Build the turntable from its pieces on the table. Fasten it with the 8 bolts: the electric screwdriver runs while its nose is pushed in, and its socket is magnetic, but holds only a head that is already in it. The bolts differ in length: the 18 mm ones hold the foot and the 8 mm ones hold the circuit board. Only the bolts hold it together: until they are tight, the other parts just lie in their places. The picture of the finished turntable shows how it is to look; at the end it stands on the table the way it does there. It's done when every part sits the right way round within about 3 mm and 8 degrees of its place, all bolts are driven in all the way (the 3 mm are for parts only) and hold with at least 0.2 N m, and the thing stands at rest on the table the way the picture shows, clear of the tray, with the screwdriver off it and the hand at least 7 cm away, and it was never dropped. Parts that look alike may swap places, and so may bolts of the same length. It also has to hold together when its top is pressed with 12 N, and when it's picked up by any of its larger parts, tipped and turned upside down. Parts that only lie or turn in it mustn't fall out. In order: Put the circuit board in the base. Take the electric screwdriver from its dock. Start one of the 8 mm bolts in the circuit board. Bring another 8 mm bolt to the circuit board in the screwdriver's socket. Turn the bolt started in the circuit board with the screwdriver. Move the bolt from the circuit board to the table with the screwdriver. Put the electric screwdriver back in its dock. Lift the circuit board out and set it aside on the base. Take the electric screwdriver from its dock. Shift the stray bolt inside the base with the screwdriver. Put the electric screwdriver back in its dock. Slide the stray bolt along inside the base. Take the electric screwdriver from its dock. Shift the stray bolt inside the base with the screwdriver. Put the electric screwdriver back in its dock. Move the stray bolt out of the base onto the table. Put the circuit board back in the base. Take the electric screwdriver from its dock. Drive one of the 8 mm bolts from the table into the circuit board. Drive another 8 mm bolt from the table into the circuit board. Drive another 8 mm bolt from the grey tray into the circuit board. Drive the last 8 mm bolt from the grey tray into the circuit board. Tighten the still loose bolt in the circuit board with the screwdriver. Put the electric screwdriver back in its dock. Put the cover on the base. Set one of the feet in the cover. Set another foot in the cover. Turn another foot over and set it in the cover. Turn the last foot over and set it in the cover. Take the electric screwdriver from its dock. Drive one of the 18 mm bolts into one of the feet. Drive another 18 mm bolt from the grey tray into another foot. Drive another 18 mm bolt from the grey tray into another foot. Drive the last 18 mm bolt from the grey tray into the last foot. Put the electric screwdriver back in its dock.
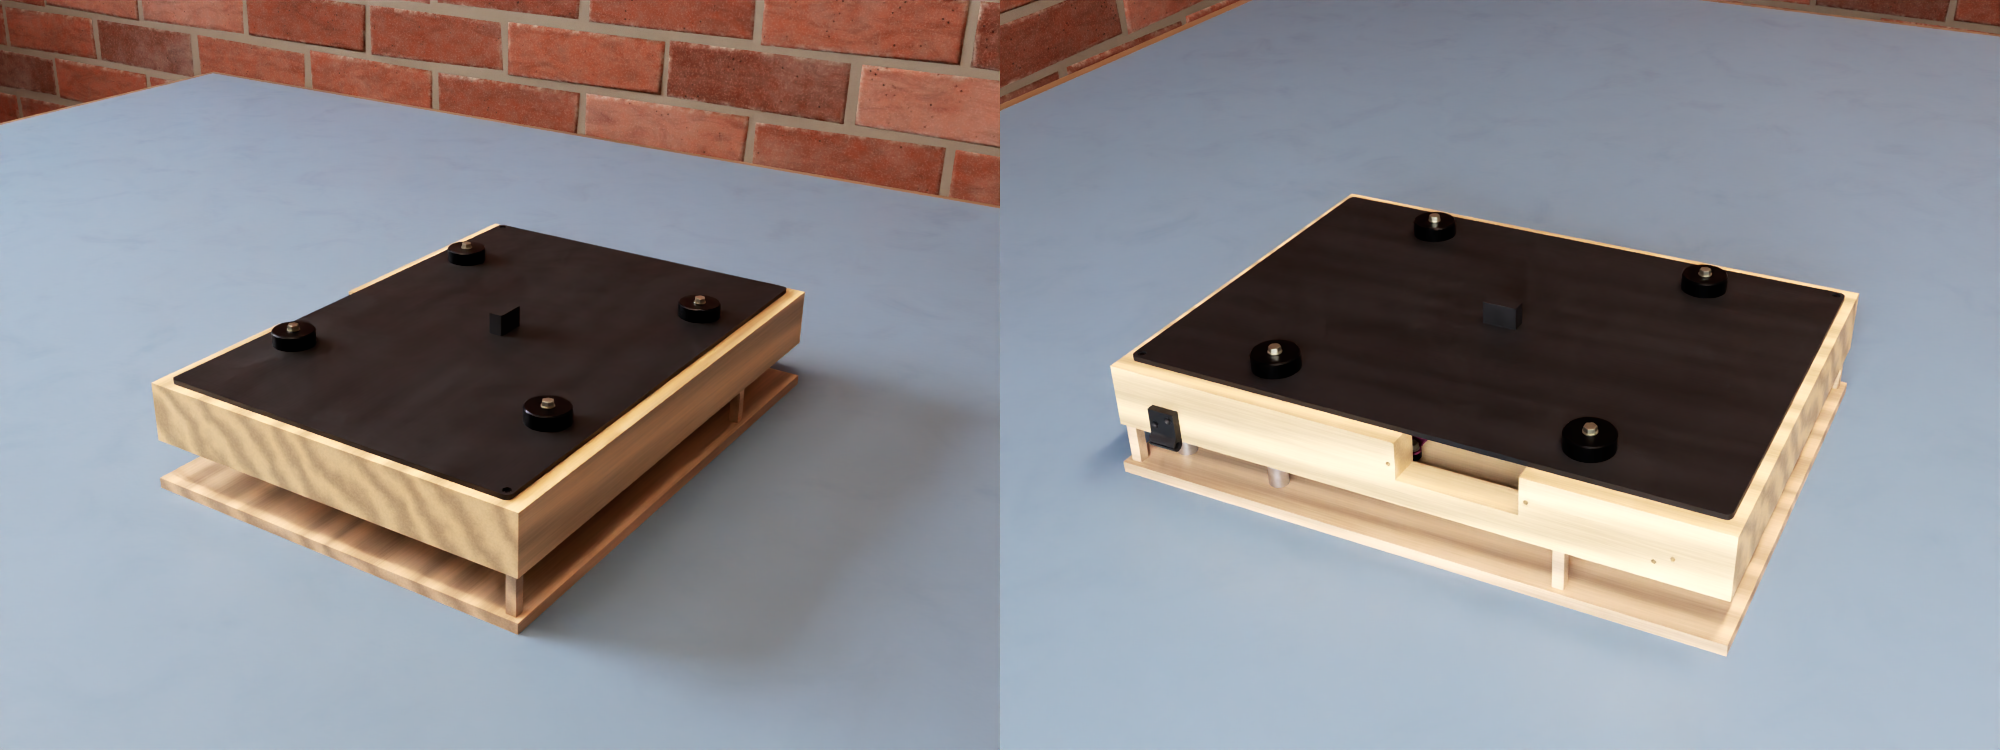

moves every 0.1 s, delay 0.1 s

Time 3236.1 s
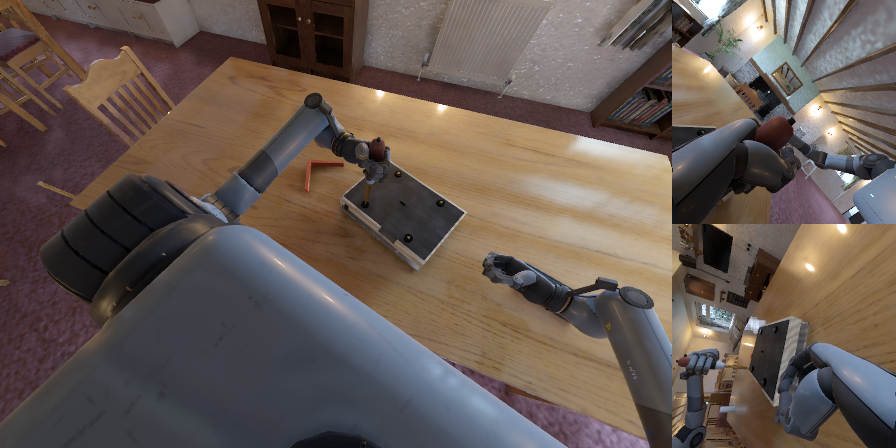C562 R590634291401491508503552586000t517539607i524550609m506544572r487541565e603592189 L523596328510498401401501490000t537442605i524463570m506464570r488468564e434605307 E535562

Li500491486m502492489r500490491
Li500491486m502492489r500490491
Li500491486m502492489r500490491
Li500491486m502492489r500490491
Li500491486m502492489r500490491
Li500491486m502492489r500490491
Li500491486m502492489r500490491
Li500491486m502492489r500490491
Li500491486m502492489r500490491
Li500491486m502492489r500490491
Li500491486m502492489r500490491
Li500491486m502492489r500490491
Li500491486m502492489r500490491
Li500491486m502492489r500490491
Li500491486m502492489r500490491
Li500491486m502492489r500490491
Li500491486m502492489r500490491
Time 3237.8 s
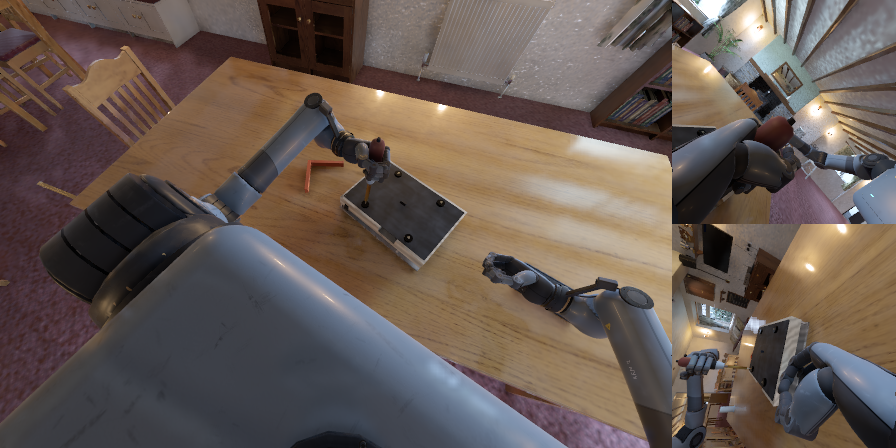C562 R590634291401491508503552586000t517539607i524550609m506544572r487541565e603592189 L523596328510498401401501490000t537442605i524463570m506464570r488468564e434605307 E535562

Li500491486m502492489r500490491
Li500491486m502492489r500490491
Li500491486m502492489r500490491
Li500491486m502492489r500490491
Li500491486m502492489r500490491
Li500491486m502492489r500490491
Li500491486m502492489r500490491
Li500491486m502492489r500490491
Li500491486m502492488r500490491
Li500491487m502492488r500490491
Li500491487m502492489r500490491
Li500491486m502492489r500490491
L500499499i500491486m502492489r500490491
L499498498i500491486m502492489r500490491
Li500491486m502492489r500490491
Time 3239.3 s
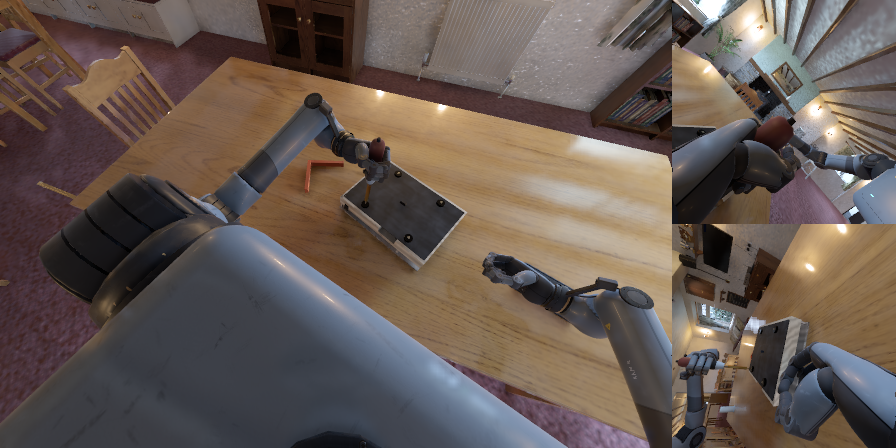C562 R590634291401491508503552586000t517539607i524550609m506544572r487541565e603592189 L523596328510498401401501490000t537442605i524463570m506464570r488468564e434605307 E535562

Li500491486m502492489r500490491
Li500491486m502492489r500490491
Li500491486m502492489r500490491
Li500491486m502492489r500490491
Li500491486m502492489r500490491
Li500491486m502492489r500490491
Li500491486m502492489r500490491
Li500491486m502492489r500490491
Li500491486m502492489r500490491
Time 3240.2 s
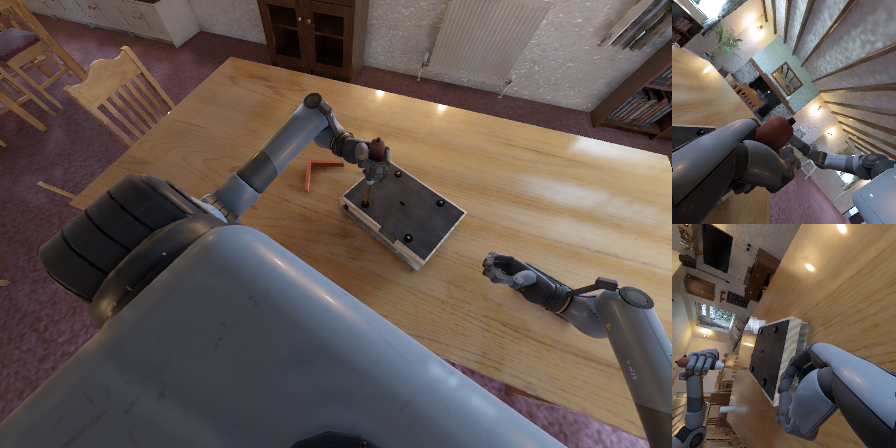C562 R590634291401491508503552586000t517539607i524550609m506544572r487541565e603592189 L523596328510498401401501490000t537442605i524463570m506464570r488468564e434605307 E535562

Li500491486m502492489r500490491
Li500491486m502492489r500490491
Li500491486m502492489r500490491
Li500491486m502492489r500490491
Li500491486m502492489r500490491
Li500491486m502492489r500490491
Li500491486m502492489r500490491
Li500491486m502492489r500490491
Li500491486m502492489r500490491
Li500491486m502492489r500490491
Li500491486m502492489r500490491
Li500491486m502492489r500490491
Li500491486m502492489r500490491
Li500491486m502492489r500490491
Li500491486m502492489r500490491
Li500491486m502492489r500490491
Li500491486m502492489r500490491
Li500491486m502492489r500490491
Li500491486m502492489r500490491
Li500491486m502492489r500490491
Li500491486m502492489r500490491
Li500491486m502492489r500490491
Li500491486m502492489r500490491
Li500491486m502492489r500490491
Li500491486m502492489r500490491
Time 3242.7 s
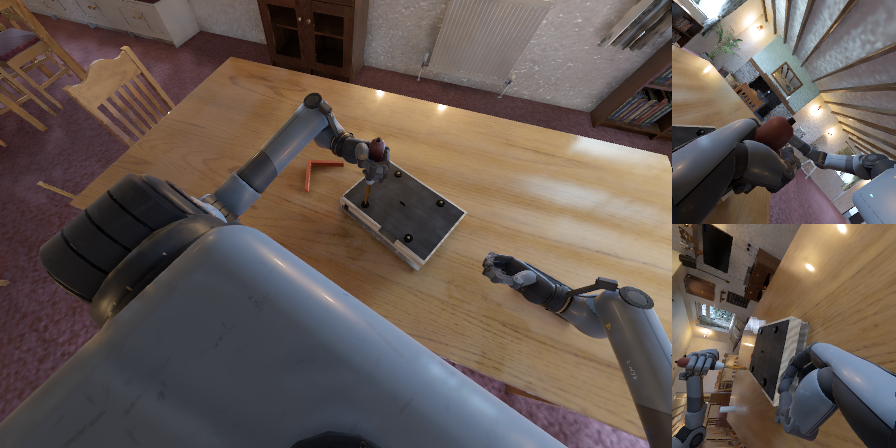C562 R590634291401491508503552586000t517539607i524550609m506544572r487541565e603592189 L523596328510498401401501490000t537442605i524463570m506464570r488468564e434605307 E535562

Li500491486m502492489r500490491
Li500491486m502492489r500490491
Li500491486m502492489r500490491
Li500491486m502492489r500490491
Li500491486m502492489r500490491
Li500491486m502492489r500490491
Li500491486m502492489r500490491
L500499500i500491486m502492489r500490491
Li500491486m502492489r500490491
L500500501i500491486m502492489r500490491
Li500491486m502492489r500490491
Li500491486m502492489r500490491
L500499499i500491486m502492489r500490491
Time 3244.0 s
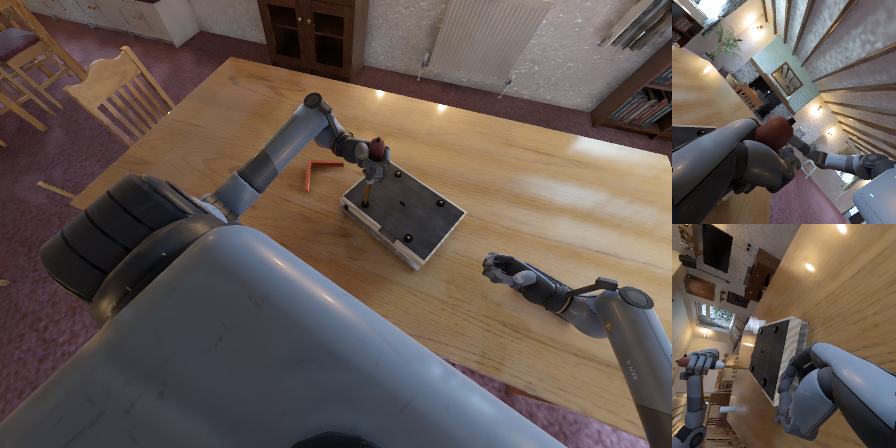C562 R590634291401491508503552586000t517539607i524550609m506544572r487541565e603592189 L523596328510498401401501490000t537442605i524463570m506464570r488468564e434605307 E535562

Li500491486m502492489r500490491
Li500491486m502492489r500490491
Li500491486m502492489r500490491
Li500491486m502492489r500490491
Li500491486m502492489r500490491
Li500491486m502492489r500490491
Li500491486m502492489r500490491
Li500491486m502492489r500490491
Li500491486m502492489r500490491
Li500491486m502492489r500490491
Li500491486m502492489r500490491
Li500491486m502492489r500490491
Li500491486m502492489r500490491
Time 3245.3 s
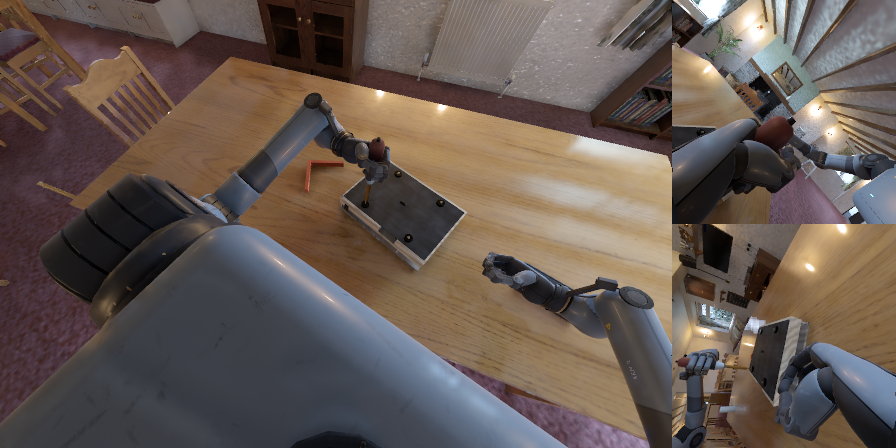C562 R590634291401491508503552586000t517539607i524550609m506544572r487541565e603592189 L523596328510498401401501490000t537442605i524463570m506464570r488468564e434605307 E535562

Li500491486m502492489r500490491
Li500491486m502492489r500490491
Li500491486m502492489r500490491
Li500491486m502492489r500490491
Li500491486m502492489r500490491
Li500491486m502492489r500490491
Li500491486m502492489r500490491
Li500491486m502492489r500490491
Li500491486m502492490r500490491
Li500491486m502492490r500490491
Li500491486m502492489r500490490
Li500491486m502492489r500490490
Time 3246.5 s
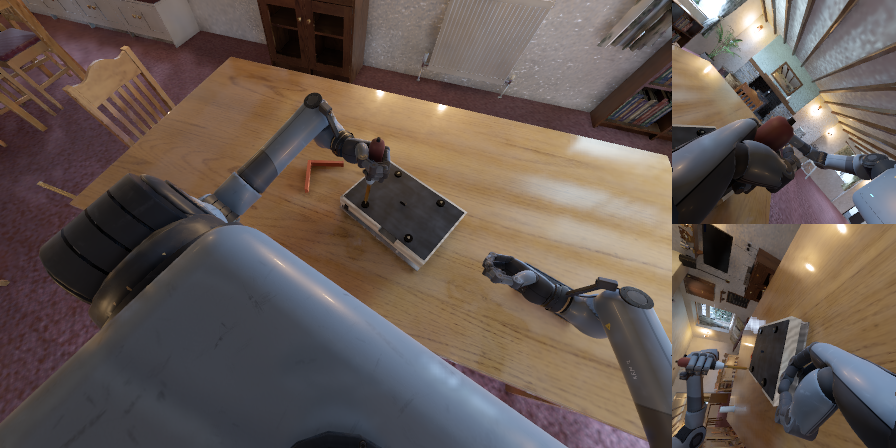C562 R590634291401491508503552586000t517539607i524550609m506544572r487541565e603592189 L523596328510498401401501490000t537442605i524463570m506464570r488468564e434605307 E535562

Li500491486m502492489r500490490
Li500491486m502492489r500490491
Li500491486m502492489r500490491
Li500491486m502492489r500490491
Li500491486m502492489r500490491
Li500491486m502492489r500490491
Li500491485m502492489r500490490
Li500491485m502492489r500490490
Li500491485m502492489r500490490
Li500491486m502492489r500490491
Li500491486m502492489r500490491
Li500491486m502492489r500490491
Li500491486m502492489r500490491
Li500491486m502492489r500490491
Li500491486m502492489r500490491
Li500491486m502492489r500490491
L499500500i500491486m502492489r500490491
Li500491486m502492489r500490491
L500500500i500491486m502492489r500490491
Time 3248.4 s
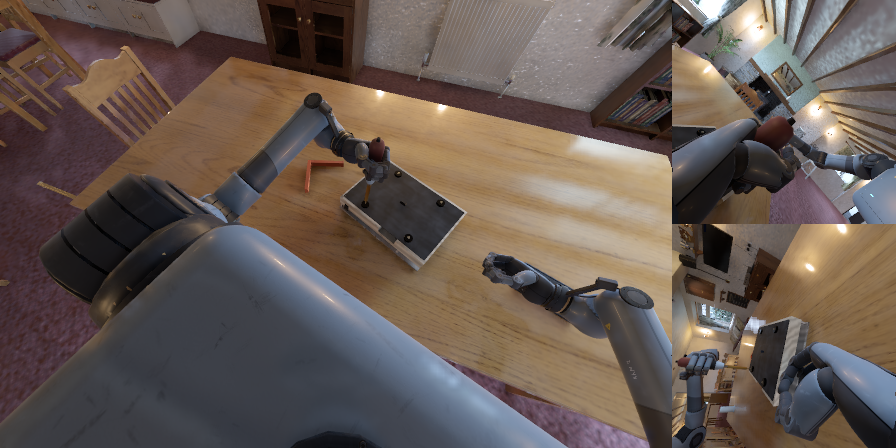C562 R590634291401491508503552586000t517539607i524550609m506544572r487541565e603592189 L523596328510498401401501490000t537442605i524463570m506464570r488468564e434605307 E535562

L500501500i500491486m502492489r500490491
Li500491486m502492489r500490490
L500501499i500491486m502492488r500490490
Li500491486m502492488r500490490
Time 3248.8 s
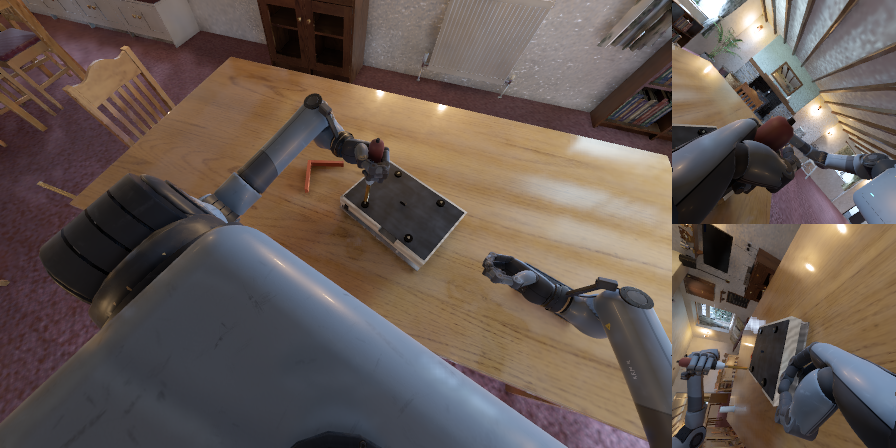C562 R590634291401491508503552586000t517539607i524550609m506544572r487541565e603592189 L523597328510498401401501490000t537442605i524463570m506464570r488468564e434605307 E535562

L499500500i500491486m502492489r500490491
Li500491486m502492489r500490491
Li500491486m502492489r500490491
Li500491486m502492489r500490491
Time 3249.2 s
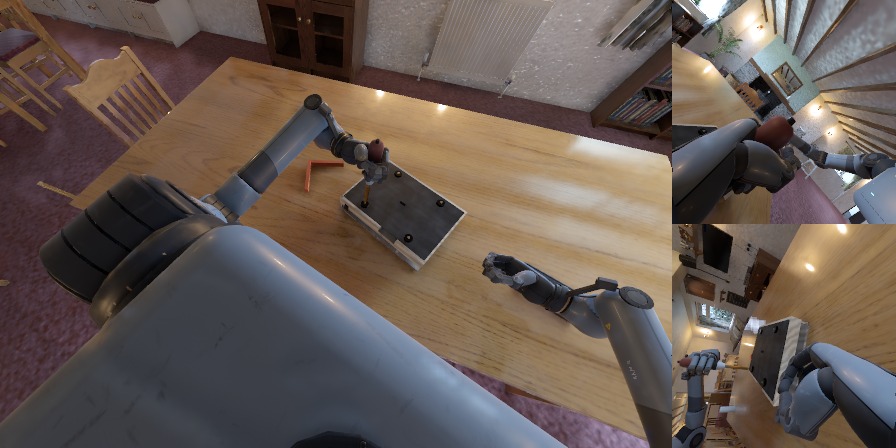C562 R590634291401491508503552586000t517539607i524550609m506544572r487541565e603592189 L522597328510498401401501490000t537442605i524463570m506464570r488468564e434605307 E535562

Li500491486m502492489r500490491
Li500491486m502492489r500490491
L501500500i500491486m502492489r500490491
Li500491486m502492489r500490491
L501500500i500491486m502492489r500490491
L500501499i500491486m502492489r500490491
L500501499i500491486m502492489r500490491
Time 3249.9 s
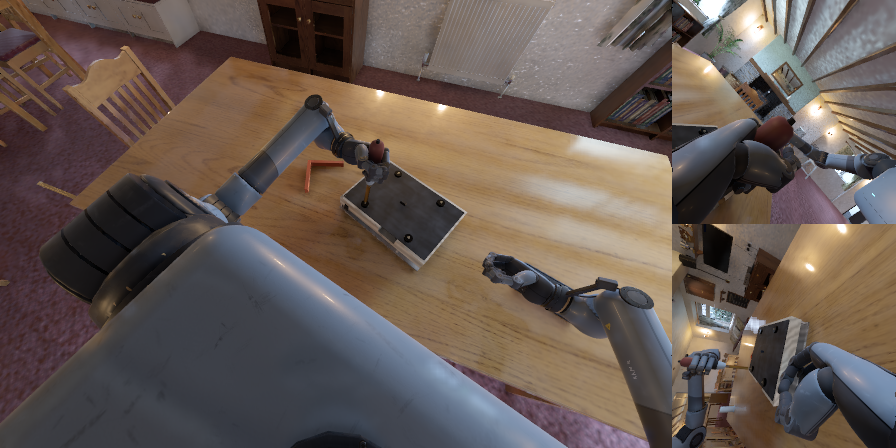C562 R590634291401491508503552586000t517539607i524550609m506544572r487541565e603592189 L523598328510498401401501490000t537442605i524463570m506464570r488468564e434606307 E535562

L500501500i500491486m502492489r500490491
Li500491486m502492489r500490491
Li500491486m502492489r500490491
L499499499i500491486m502492489r500490491
L498499499i500491486m502492489r500490491
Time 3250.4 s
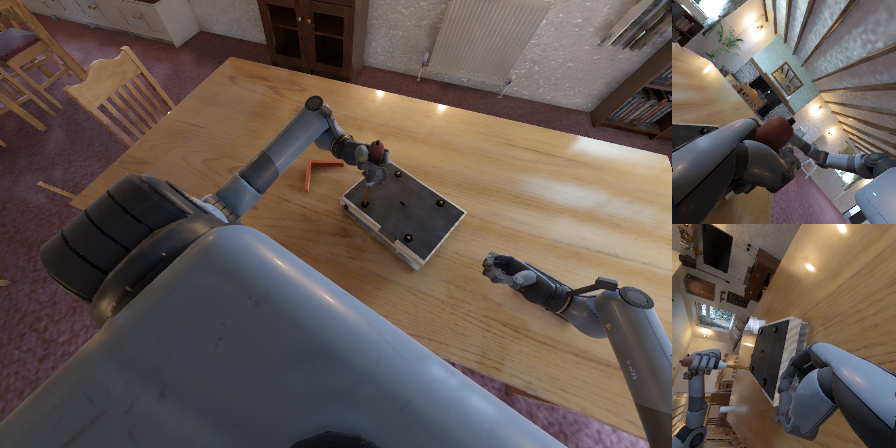C562 R590634291401491508503552586000t517539607i524550609m506544572r487541565e603592189 L523598328510498401401501490000t537442605i524463570m506464570r488468564e434606307 E535562

L499499498i500491486m502492489r500490491
Li500491486m502492489r500490491
L502499499i500491486m502492489r500490491
L502499500i500491486m502492489r500490491
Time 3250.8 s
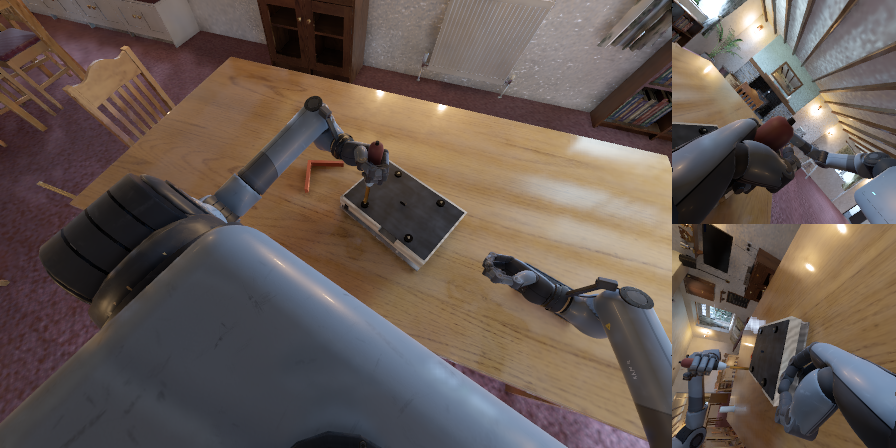C562 R590634291401491508503552586000t517539607i524550609m506544572r487541565e603592189 L523598328510498401401501490000t537442605i524463570m506464570r488468564e434606307 E535562

L501499501i500491486m502492489r500490491
L499500501i500491486m502492489r500490491
L498500500i500491486m502492489r500490491
L498500499i500491486m502492489r500490491
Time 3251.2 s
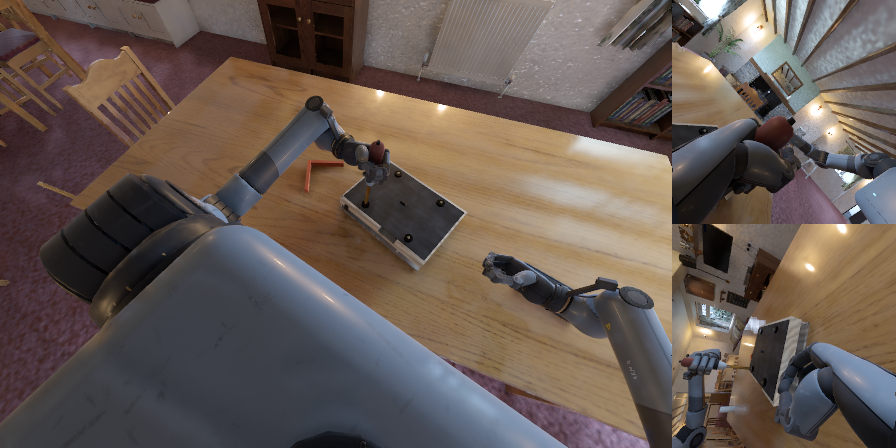C562 R590634291401491508503552586000t517539607i524550609m506544572r487541565e603592189 L523598328510498401401501490000t537442605i524463570m506464570r488468564e434606307 E535562

L499500498i500491486m502492489r500490491
L501499498i500491486m502492489r500490491
L502499499i500491486m502492489r500490491
L502499500500500501500i500491486m502492489r500490491
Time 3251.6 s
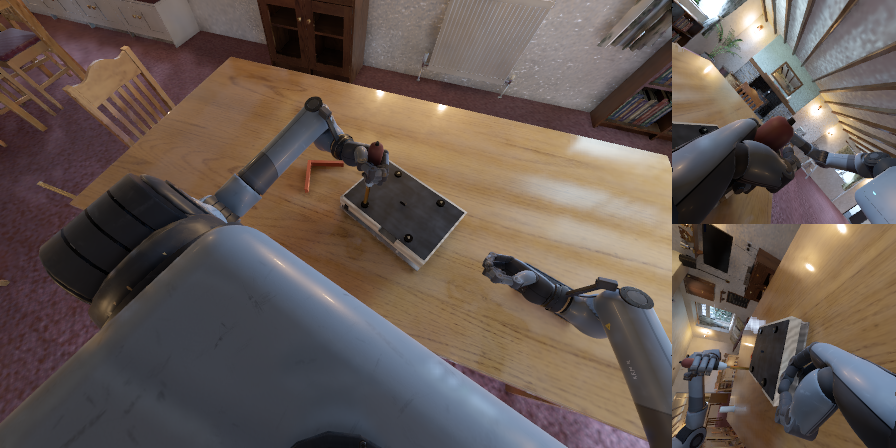C562 R590634291401491508503552586000t517539607i524550609m506544572r487541565e603592189 L523598328510498401401501490000t537442605i524463570m506464570r488468564e434606306 E535562

L500500500i500491486m502492489r500490491
L498500500i500491486m502492489r500490491
L498500500i500491486m502492489r500490491
Li500491486m502492489r500490491
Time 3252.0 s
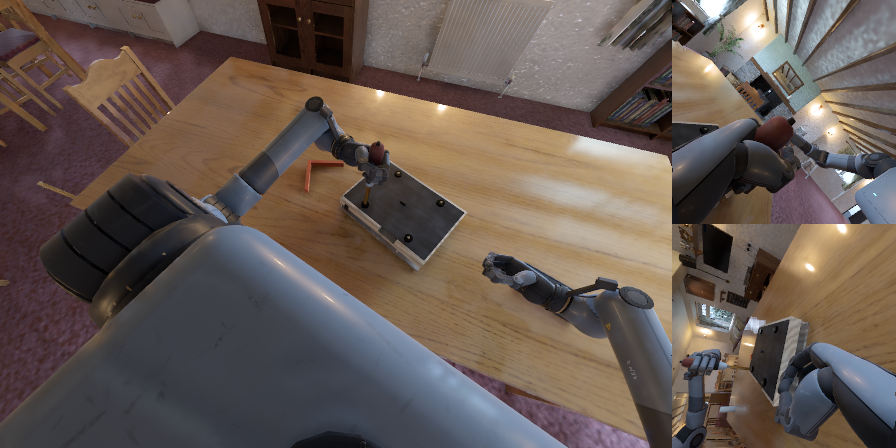C562 R590634291401491508503552586000t517539607i524550609m506544572r487541565e603592189 L523599328510498401401500490000t537442605i524463570m506464570r488468564e434606307 E535562

Li500491486m502492489r500490491
Li500491486m502492489r500490491
Li500491486m502492489r500490491
Li500491486m502492489r500490491
Li500491486m502492489r500490491
Li500491486m502492489r500490491
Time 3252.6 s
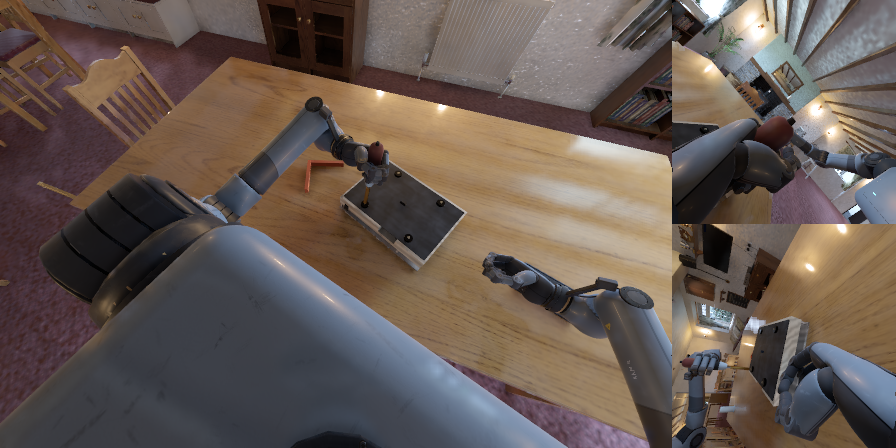C562 R590634291401491508503552586000t517539607i524550609m506544572r487541565e603592189 L523599328510498401401500490000t537442605i524463570m506464570r488468564e434606307 E535562

L500501499i500491486m502492489r500490491
L500502498i500491486m502492489r500490491
L500503498i500491486m502492489r500490491
L500503499i500491486m502492489r500490491
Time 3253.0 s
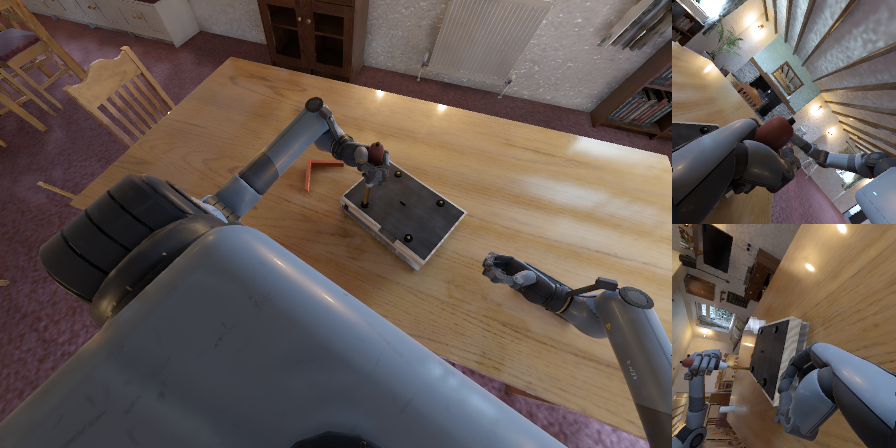C562 R590634291401491508503552586000t517539607i524550609m506544572r487541565e603592189 L523599328510499401401501490000t537442605i524463570m506464570r488468564e434606307 E535562

L500503499i500491486m502492489r500490491
Li500491486m502492489r500490491
L500503499i500491486m502492489r500490491
Li500491486m502492489r500490491
Li500491486m502492489r500490491
